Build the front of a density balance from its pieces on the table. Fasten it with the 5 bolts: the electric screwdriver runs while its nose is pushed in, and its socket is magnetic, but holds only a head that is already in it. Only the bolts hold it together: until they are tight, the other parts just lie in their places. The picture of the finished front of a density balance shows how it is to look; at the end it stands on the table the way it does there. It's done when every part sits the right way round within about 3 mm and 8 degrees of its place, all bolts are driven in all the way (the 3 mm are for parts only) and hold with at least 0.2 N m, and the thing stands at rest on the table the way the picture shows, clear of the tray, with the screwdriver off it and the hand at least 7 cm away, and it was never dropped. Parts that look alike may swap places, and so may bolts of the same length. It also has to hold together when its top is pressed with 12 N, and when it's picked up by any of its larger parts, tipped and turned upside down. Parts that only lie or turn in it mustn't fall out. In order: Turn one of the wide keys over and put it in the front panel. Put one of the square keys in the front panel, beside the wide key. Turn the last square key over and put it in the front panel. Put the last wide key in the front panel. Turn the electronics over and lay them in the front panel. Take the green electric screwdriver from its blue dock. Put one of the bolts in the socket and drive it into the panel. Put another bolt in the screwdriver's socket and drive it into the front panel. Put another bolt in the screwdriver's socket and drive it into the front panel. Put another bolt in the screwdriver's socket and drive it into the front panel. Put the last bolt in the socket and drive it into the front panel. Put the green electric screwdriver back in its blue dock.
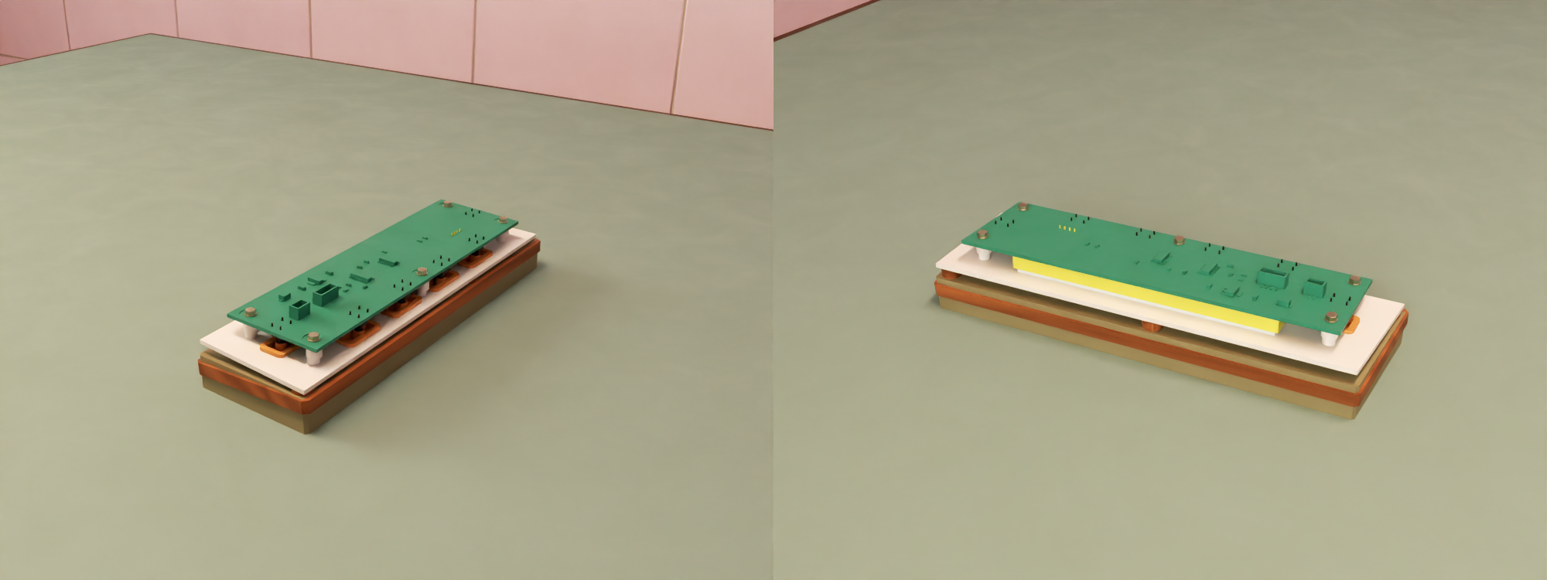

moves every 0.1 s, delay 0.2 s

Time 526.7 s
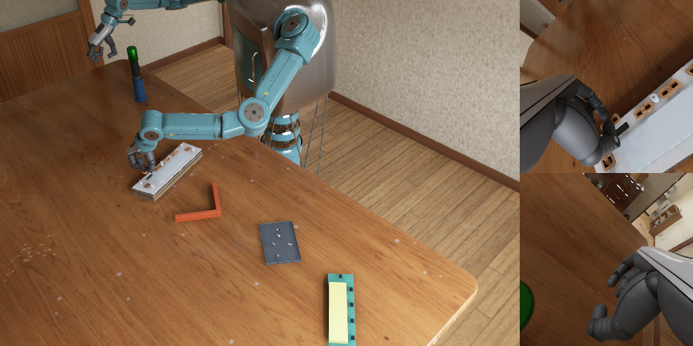C540 R354718679500600500424500435018t517523606i517570608m506543574e414687752 L411748553512599493587486452000t518463606i519443608m507456565e495697552

hold
hold
hold
Li500503498
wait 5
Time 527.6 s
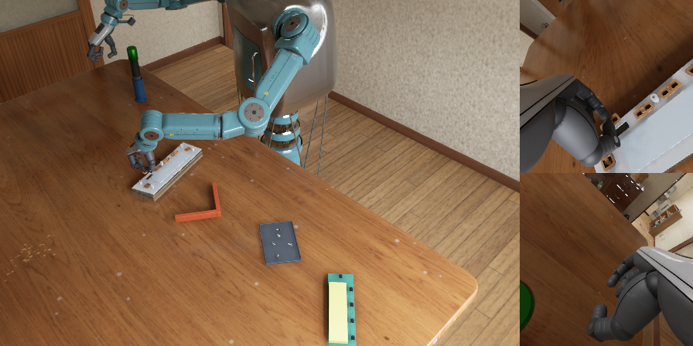C540 R354718679500600500424500435018t517523606i517570608m506543574e414687752 L411748553512599493587486452000t518463606i518443608m507456565e495697552

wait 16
Lt500498499
hold
hold
hold
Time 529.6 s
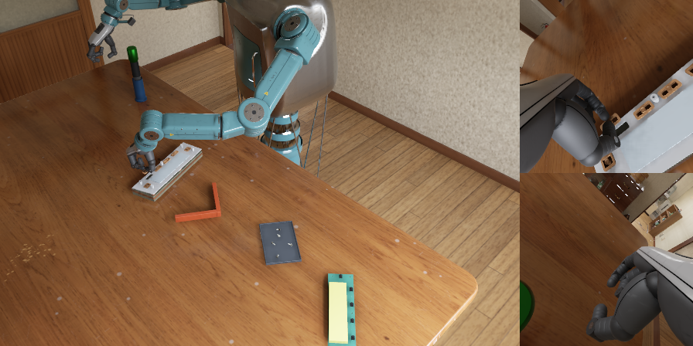C540 R354718679500600500424500435018t517523606i517570608m506543574e414687752 L411748553512599493587486452000t518463606i519443607m507456565e495697552

hold
hold
hold
hold
hold
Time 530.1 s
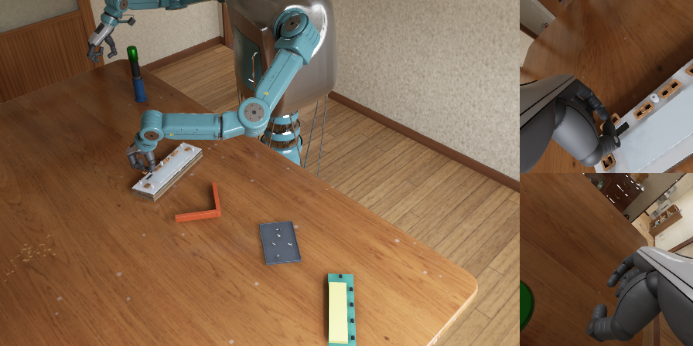C540 R354718679500600500424500435018t517523606i517570608m506543574e414687752 L411748553512599493587486452000t518463606i519443607m507456565e495697552

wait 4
L501502499502501499500
L501505498504502497500
L501506498505502497500
L501507498505502497500
L501506498503501498500
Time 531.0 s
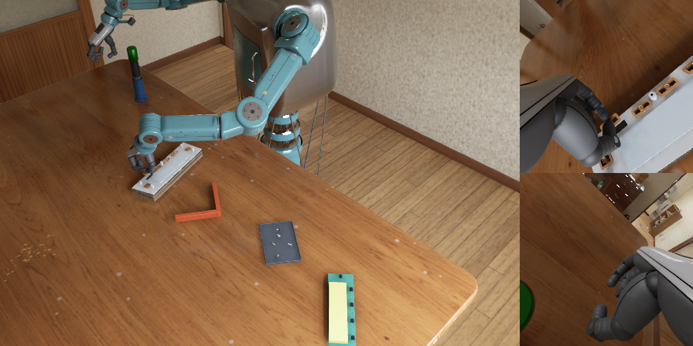C540 R354718679500600500424500435018t517523606i517570608m506543574e414687752 L412749552515599497585486450000t518463606i519443607m507456565e494697553

L500504499
L500503500501500500500
hold
hold
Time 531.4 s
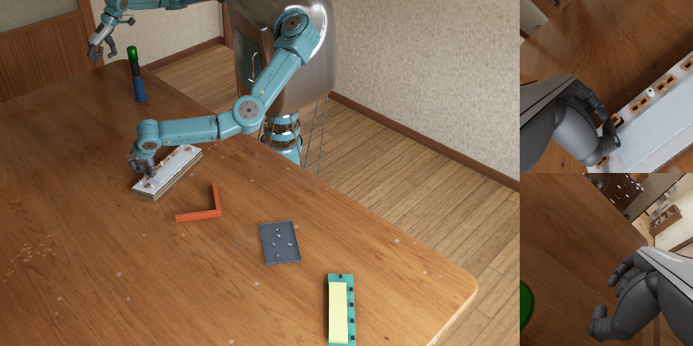C540 R354718679500600500424500435018t517523606i517570608m506543574e414687752 L412751552517599501584486448000t518463606i519443607m507456565e492696554

hold
Lt499498499
L500500500
hold
hold
